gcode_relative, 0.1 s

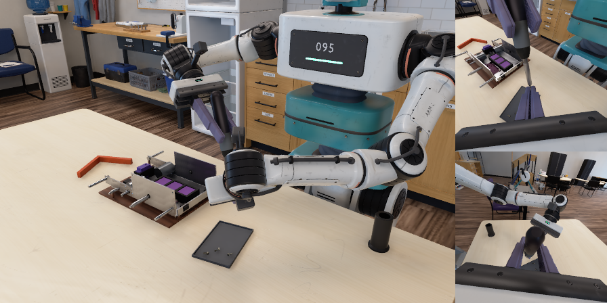R 432 -66 271, 22 84 -50, 97 -26 0, 30. L 449 -23 134, -54 -53 -65, -77 62 14, 2. Base. Camera 990 442 577, -67 -61 -42, -67 74 -1

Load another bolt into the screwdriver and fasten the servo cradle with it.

T1 G91 G1 X0.0 Y0.0 Z0.0 A0.0 B0.0 C0.0 S0.0
T2 G91 G1 X-0.5 Y-0.6 Z1.0 A0.0 B0.0 C0.0 S0.0
